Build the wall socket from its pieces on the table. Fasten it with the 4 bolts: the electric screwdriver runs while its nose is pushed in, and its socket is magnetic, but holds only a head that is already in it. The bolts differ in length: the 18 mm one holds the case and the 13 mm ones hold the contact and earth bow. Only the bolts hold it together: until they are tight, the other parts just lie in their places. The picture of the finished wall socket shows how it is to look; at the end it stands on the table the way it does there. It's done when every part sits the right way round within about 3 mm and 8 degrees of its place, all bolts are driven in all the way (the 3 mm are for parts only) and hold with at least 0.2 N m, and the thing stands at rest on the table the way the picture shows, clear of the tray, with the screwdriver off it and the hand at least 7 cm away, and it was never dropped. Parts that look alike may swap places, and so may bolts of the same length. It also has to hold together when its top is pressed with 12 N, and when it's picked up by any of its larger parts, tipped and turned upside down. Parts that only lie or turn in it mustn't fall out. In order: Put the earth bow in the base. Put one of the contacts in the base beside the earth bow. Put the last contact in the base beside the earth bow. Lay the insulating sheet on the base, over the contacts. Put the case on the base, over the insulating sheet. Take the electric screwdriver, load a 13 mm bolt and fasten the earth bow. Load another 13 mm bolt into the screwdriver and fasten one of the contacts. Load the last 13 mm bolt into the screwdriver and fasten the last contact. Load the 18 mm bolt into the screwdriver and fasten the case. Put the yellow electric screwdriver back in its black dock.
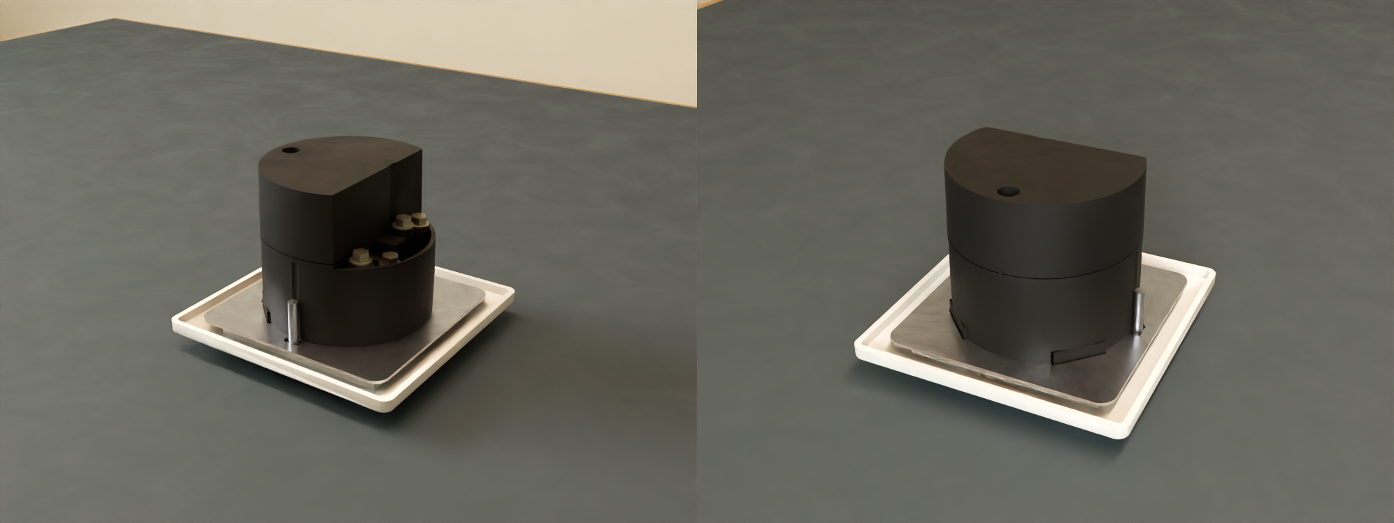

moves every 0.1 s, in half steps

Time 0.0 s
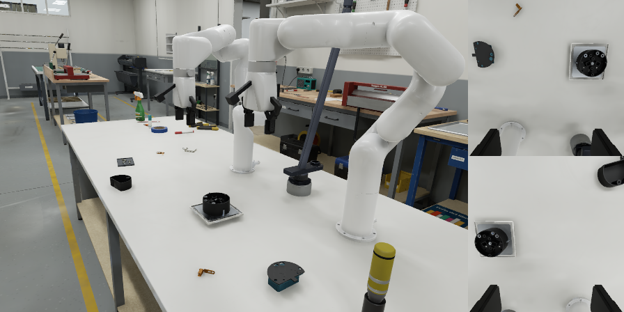C518 R459561536500600500446500584089e506495632 L521551473501600500446501584089e626499459

hold
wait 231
R494504507500504500500
R487508515500508500500
R473512527500514500500
R461518539500522500487
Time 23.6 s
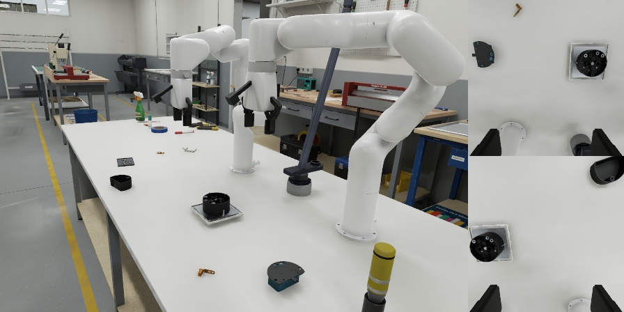C518 R456562539500600500451500587089e506496634 L521551473501600500446501584089e626499459

R446524555500530500500
R437526565500536500500
R429528571500540500500
R432530567499538502500
R431530569499538502500
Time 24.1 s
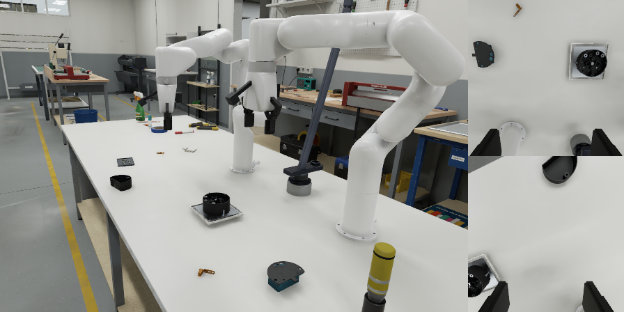C518 R438570558500600500485500599076e508496638 L521551473501600500446501584089e626499459

R432530567499538502500
R442526556500532500500
R451524546500528500500
R462514530499520502500
R475512522502512501500
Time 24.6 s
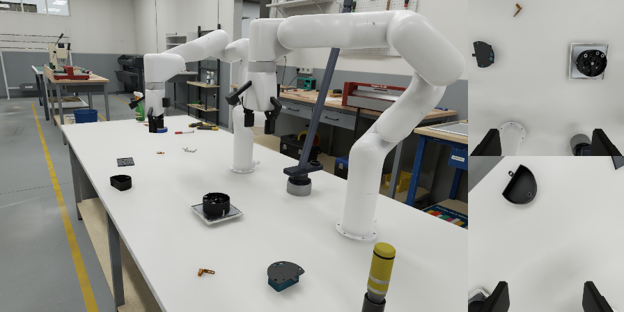C518 R425576571500600500511500599076e509496635 L521551473501600500446501584089e626499459

R487504509501506502500
R497502503499502502500
hold
hold
hold
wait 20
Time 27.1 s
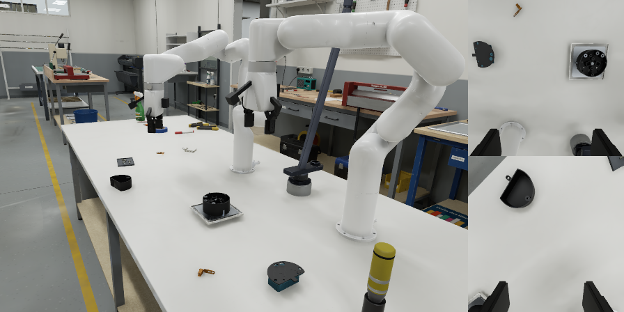C518 R424577571499600500512501599076e509496634 L521551473501600500446501584089e626499459

R497500503500502500500
R492504514500506500500
R481508534500514500500
R473516557500524500500e510498495
R463522581499534502500e514496488
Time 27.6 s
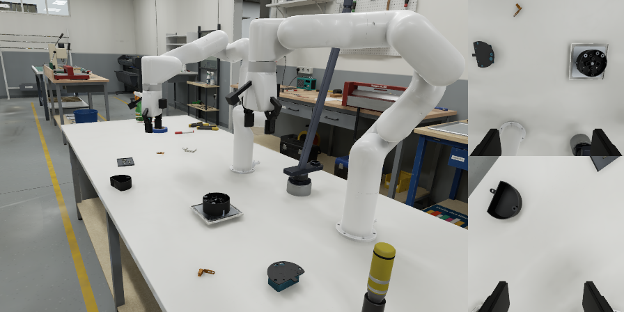C518 R419579580499600500525500597076e510495634 L521551473501600500446501584089e626499459

R458530604499542502500e517496484
R459534630499550502500e516496482
R467542651501558502500e513496479
R478544663501562502500e509496478
R494550682502566501500e502496478
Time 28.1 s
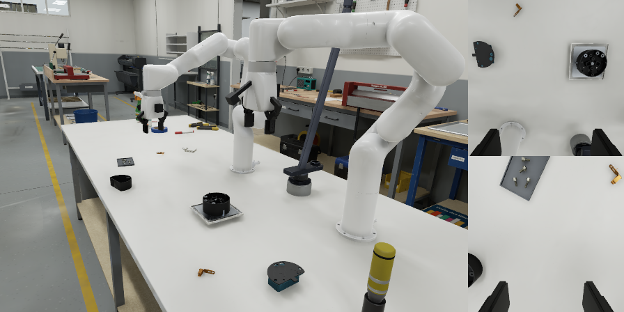C518 R411589619498600501570501572076e513494629 L521551473501600500446501584089e626499459

R512552691499570502500e497498480
R533556689499570502500
R555556688502570501500e486500490
R568552669502564501500
R581552654502562501500
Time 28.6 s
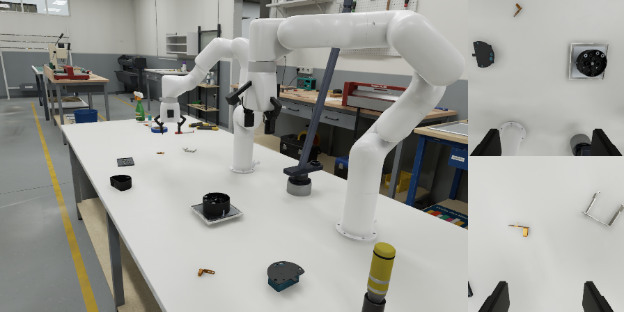C518 R424604667499600502599501517076e510494625 L521551473501600500446501584089e626499459

R586546632502556501500
R583540606502548499500
R577532586502540499500
R558524557500530500500
R539516537500520500500
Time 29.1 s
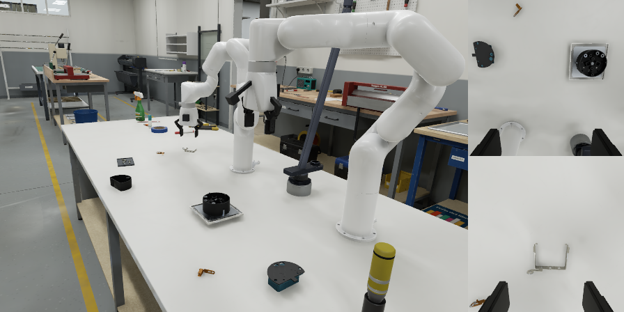C518 R443613690500600502598500479076e507494627 L521551473501600500446501584089e626499459

R518506516
R505502506
R499500502502500501500
hold
hold
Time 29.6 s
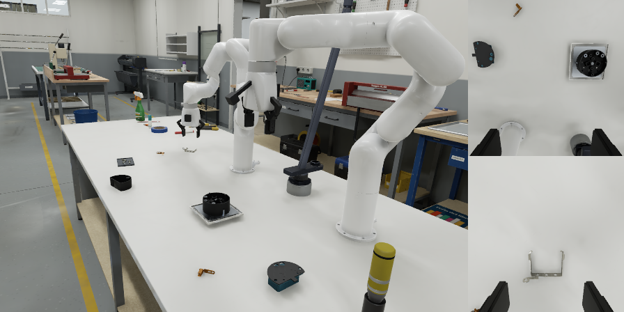C518 R445613691500600503597500477076e507494627 L521551473501600500446501584089e626499459

hold
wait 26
R500502500
R500508500
R502520499
R502532499
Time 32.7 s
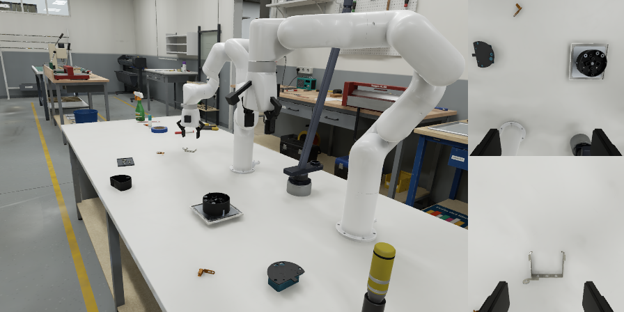C518 R445615691500600503597500477076e505495627 L521551473501600500446501584089e626499459

R502542499
R500546500502500501500
R500550500
R498544501
R501538502
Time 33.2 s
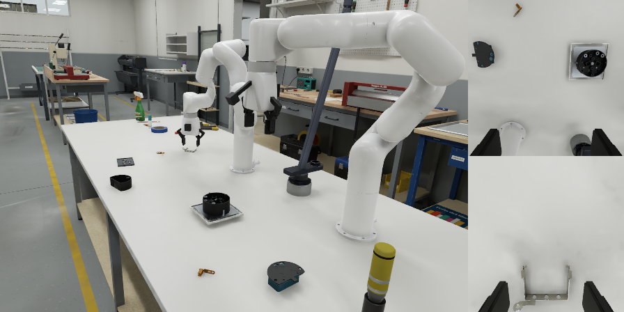C518 R445627691501600503597500478076e491498626 L521551473501600500446501584089e626499459

R499528502502500501500
R499520502
R499514502
hold
hold
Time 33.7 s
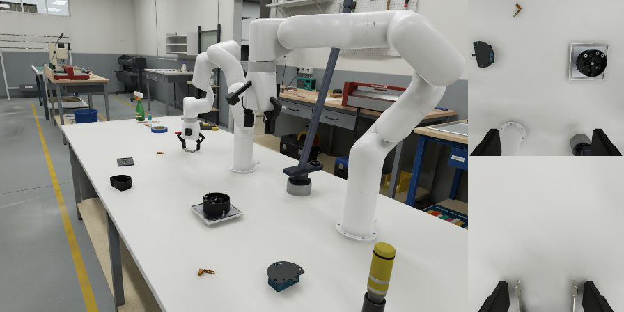C518 R445632692501600504597500478076e486500627 L521551473501600500446501584089e626499459

R500500500500500500460
R500500500500500500460
R500500500500500500460
R500500500500500500460
R500500500500500500460
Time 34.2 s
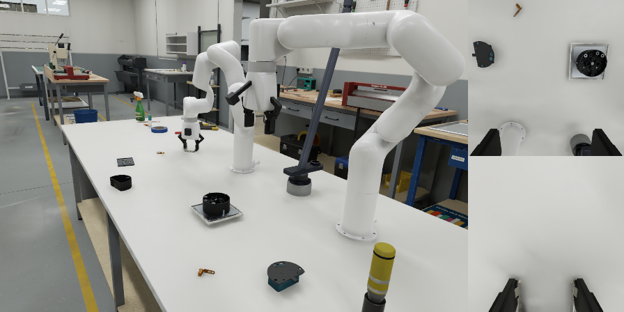C518 R445632692501600504597500477060e486500627 L521551473501600500446501584089e626499459

R500500500500500500490
R500500500500500500490
R500494500500500500490
R500482500
R500468500
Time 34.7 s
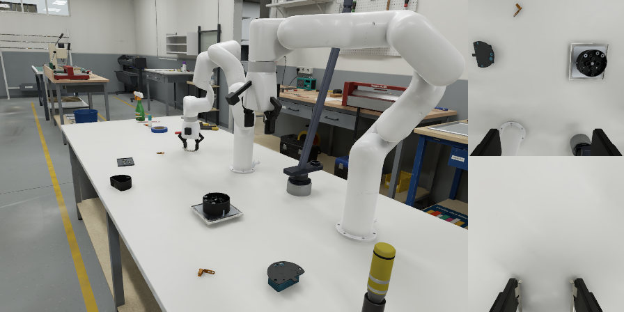C518 R445630692500600504597501478059e488499627 L521551473501600500446501584089e626499459

R500456500
R500456500
R500464500
R501480498
hold
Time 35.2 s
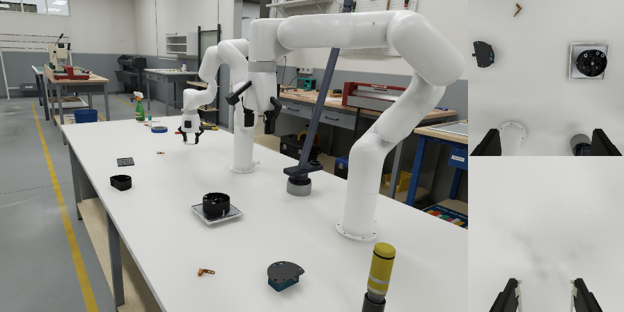C518 R445621692500600504597501477059e498496626 L521551473501600500446501584089e626499459

R500498500
hold
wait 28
R498498491498498499500
R495496482496496499500
R490492464495494496500
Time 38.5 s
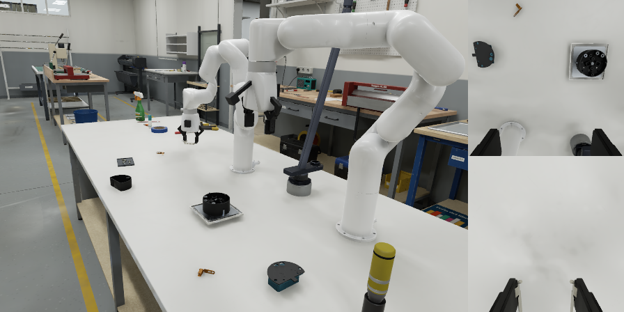C518 R444620690501600503598500479059e499496626 L521551473501600500446501584089e626499459

R485490445492492493500
R481486425488490492500
R476482412482488490500
R477480403480486490500
R480480394480486490500
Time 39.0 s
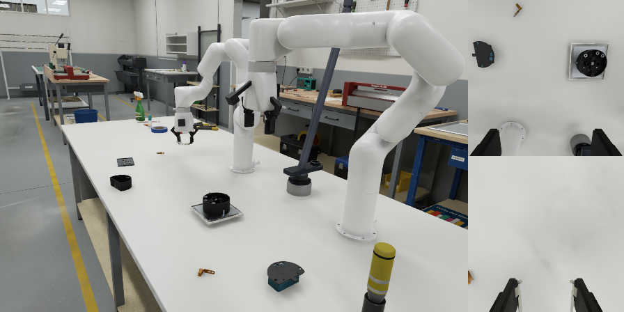C518 R439616669508599491599491489059e505495625 L521551473501600500446501584089e626499459

R483482397480486490500
R483482397478486489500
R487484398478486491500
R490484395478486491500
R493482391477486493500
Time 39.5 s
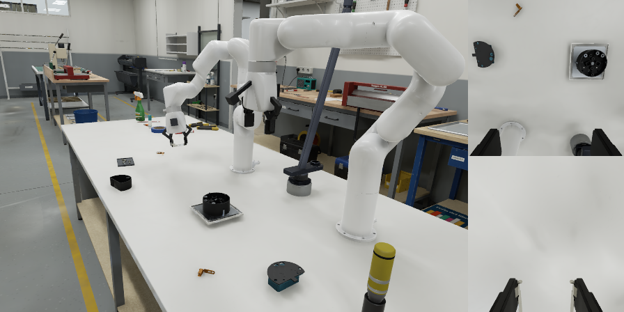C518 R435612642519595475598482505059e506494623 L521551473501600500446501584089e626499459

R495480390477486493500
R501480392475488493500
R502478396475486493500
R506478397475486494500 L496502507499500502500
R510478397475486494500 L490506514501500504500
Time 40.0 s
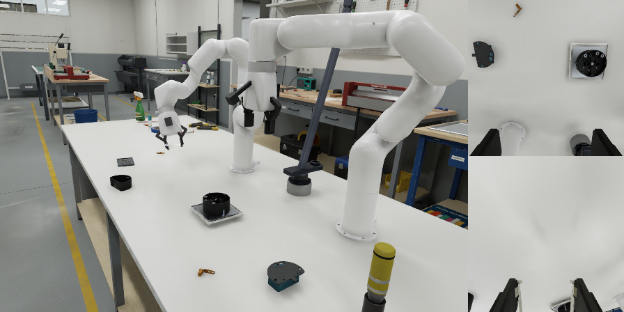C518 R435606613528587459595479522059e505494621 L521551474500600500446500584089e626499459

R520480398475488494500 L481512530501498511500
R525478395474490496500 L474516544500496515500
R532480395474490496500 L465524561500496521500
R537480396474490496500 L457532573500496527460
R544482401474490496500 L454532578500496529460
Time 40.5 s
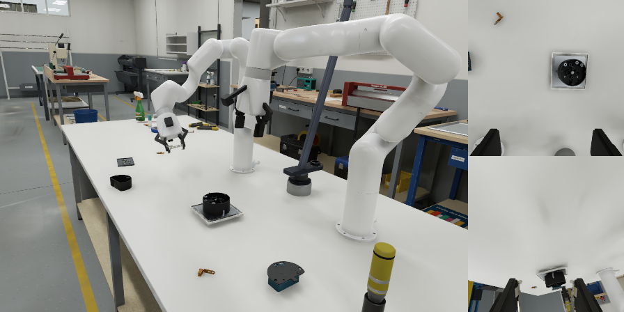C518 R442601586537575445591481536059e507494620 L513557486485599499444492582089e626499460

R544480402473490498500 L449528587502496530460
R547482406475490499500 L446526584503494530460
R551482405475492499500 L444528583503494532460
R552484409475492499500 L446528582503496532460
R554486410473492498500 L451528581503496532465
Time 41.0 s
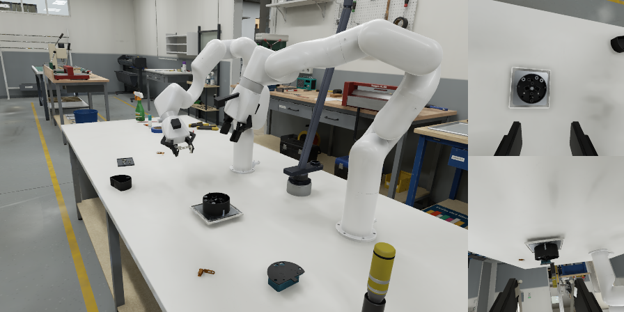C518 R455596560544560433587490548059e511494620 L499564509460592499444477580047e619496467

R552482411473494498500 L451528579503496532500
R554480412475496499500 L453532582502496530500
R549480421479496500500 L455532574503496526500
R542486437481496501500 L463526562503498524500
R527490458485498500500 L471516539503498518500
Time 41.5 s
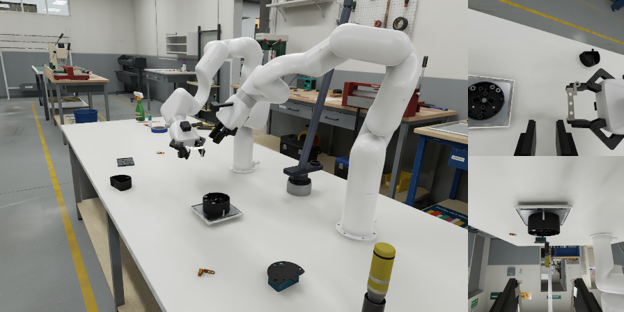C518 R468591538548545425584500554059e512493619 L487572528439580498448462577022e608493478

R519496472492498500500 L483508530503500511500
R508498486 L490502514
R504498495498500499500 L496500505
hold
R499500502
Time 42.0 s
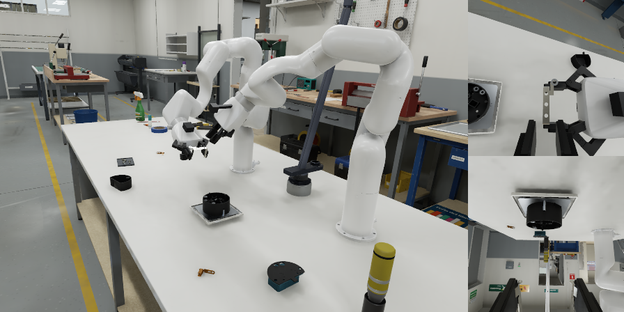C518 R471590534549542424584502555059e511493618 L484573532436576499450459576022e605493480

hold
hold
hold
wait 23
L498504499
L494508500
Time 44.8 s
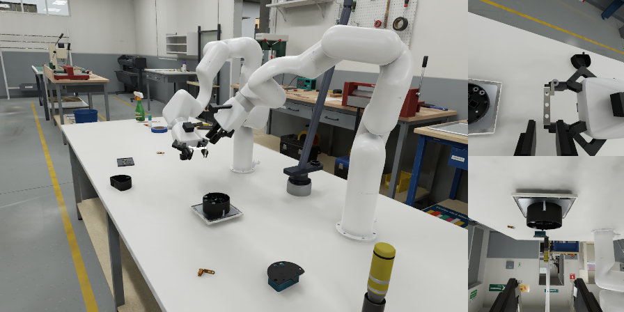C518 R471590534549542424584502555059e511493618 L484574532436576499450459576022e604493480

L485516500
L480520504
L480526503
L483526501500502500500
L485518500
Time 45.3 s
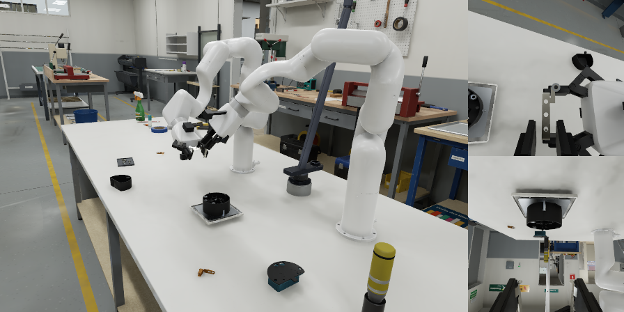C518 R471590534549542424584502555059e511493618 L479579532436576499451459577022e598494482

L491512502
hold
hold
L500500500500500500478
hold
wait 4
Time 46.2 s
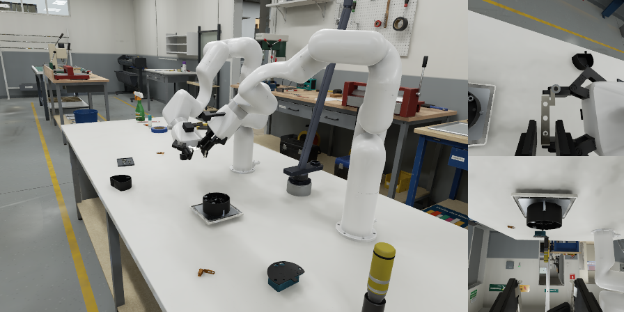C518 R471590534549542424584502555059e511493618 L479580532435576499451459577016e596494483

hold
hold
hold
hold
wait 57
R500500500500500500515
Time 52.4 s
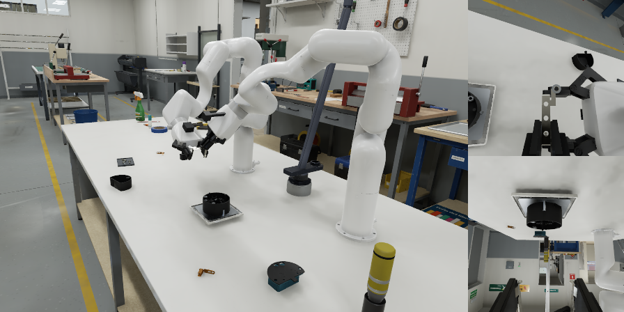C518 R471590535549542424584502555059e511493618 L479580532436576499451459577009e596494483

hold
hold
hold
hold
hold
R499498502
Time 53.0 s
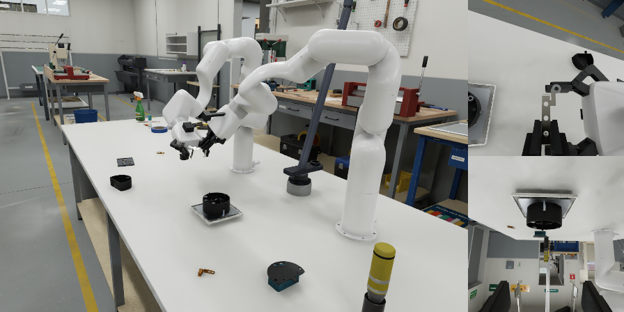C518 R471590535549542424584502555074e511493618 L479580532436576499451459577009e596494483

R496492507
R487488517
R479488527502500501500
R473492542506502502500
R464496558510502503500
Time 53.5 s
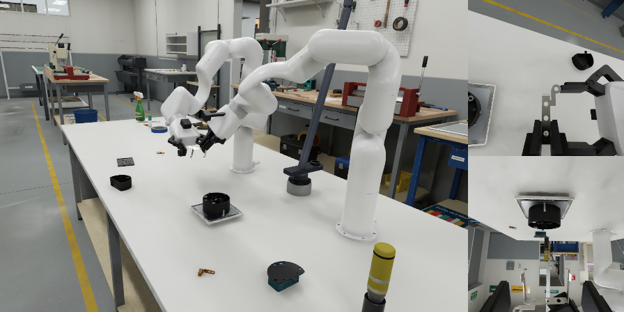C518 R467588541548544424584502554074e513493621 L479580532435576500451459577009e596494483

R454502570513502504500 L502504494496500499500
R445510578518502503500 L507508485491500495500
R444520581522504504500 L515516469483500489500
R446528584525504506500 L528524450474500484500
R444532590527506506460 L539532432463500476500
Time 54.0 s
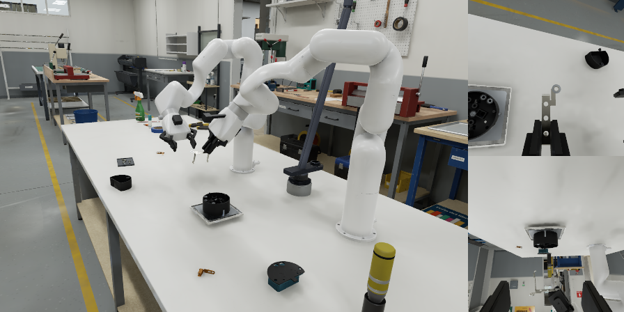C518 R454592561543558431586496551074e512493621 L482584526441580490448472581009e598494483

R448532589527506506460 L546536424457500470500
R450534591527506508460 L547542426455500468500
R452532590527506508460 L542548437462500472500
R450532596527508508464 L531550453473498479500
R449528600527508508500 L517548470483498487500
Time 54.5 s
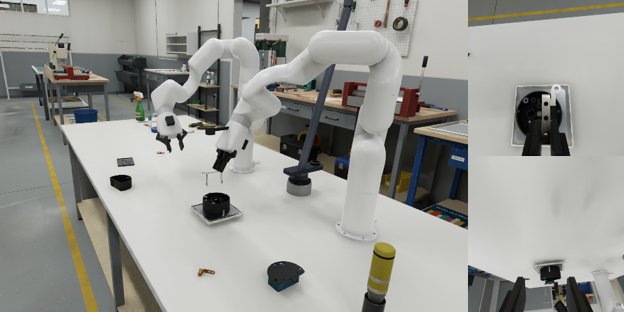C518 R442599583536574443589491544044e508494620 L492593510460584464447510584009e596494483

R452528596525506507500 L507538483492500493500
R455526593524508509500 L502528492
R461528589524508509500 L499516498
R458530590526508510500
R459530594526508510500
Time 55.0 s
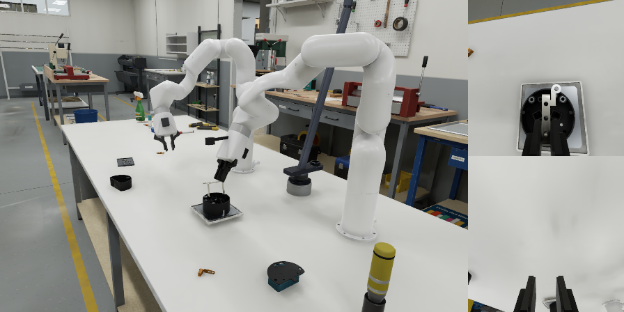C518 R429608611525588460593489534022e502495619 L493601506464584459447517583009e592495485

R460526599526510510500
R464524600524510511500
R464526600524510511500
R465530596524508511500e466510490
R463530595523508513500
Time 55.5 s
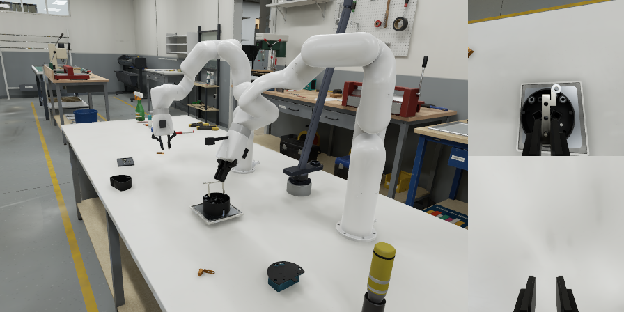C518 R419615637514597478597491524022e494497618 L493601506464584459447517583009e592495485

R465528596523510513500
R467526595523510513500
R471522583519508512500
R476520574517508511500
R481516555512506508500
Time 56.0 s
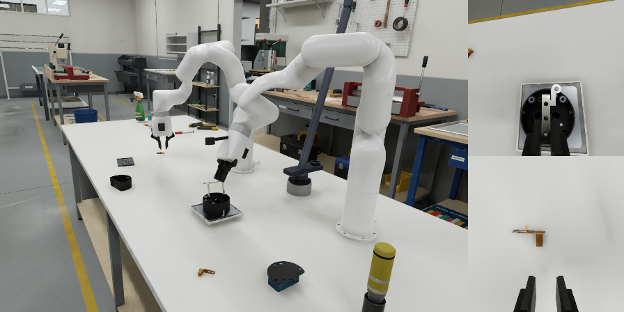C518 R412621661503600496599498515022e484501617 L493601506463584460447517583009e592495485

R487510538509504505500
R494504521505502504500
hold
hold
hold
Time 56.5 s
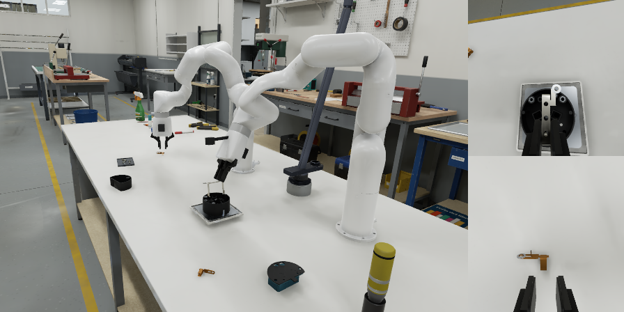C518 R410622667500600500599500513022e481502617 L493601506464584460447517583009e592495485

hold
R500500500
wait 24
L500502500
L500508500
L500514500502500501500
L501520498
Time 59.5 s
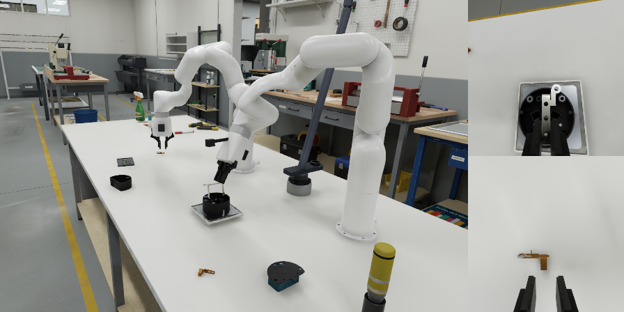C518 R410622667500600500599500513022e481502617 L493603506463584460447516583009e591495485

L501522496
L503522497
L502516499
L502514501
L500512500
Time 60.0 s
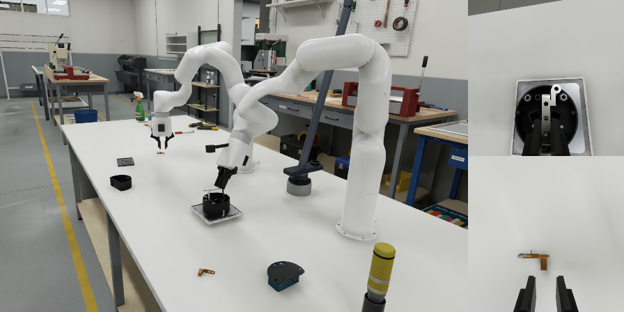C518 R410622667500600500599500513022e481502617 L494608506463584460447516583009e589495486

L499510502
hold
hold
L500500500
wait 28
L500504500
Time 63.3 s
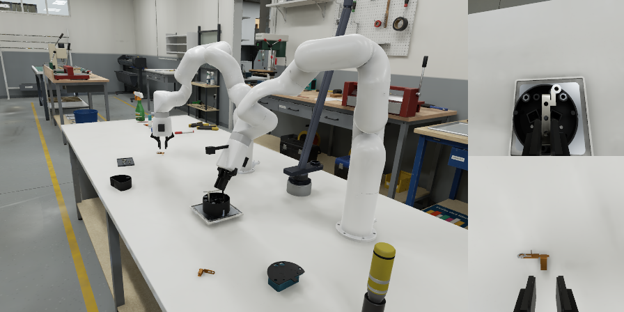C518 R410622667500600500599500513022e481502617 L493609506463584460447516583009e588496486

L498506499
L498506499
L498502501
hold
L500500500501500502500
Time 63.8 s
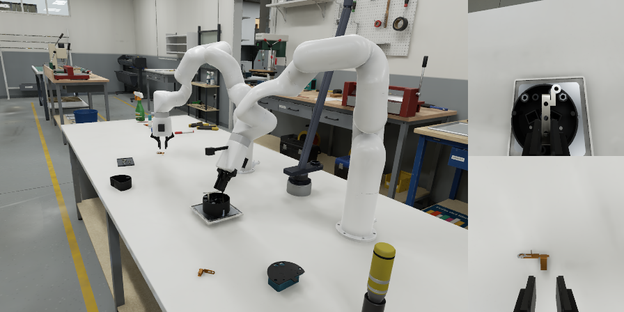C518 R410622667500600500599500513022e481502617 L493610506464584460447517583009e587496486

L501500496509500505500
L505500491516500509500
L505502489519500512500
L507504490517500511500
L507502492512500508500
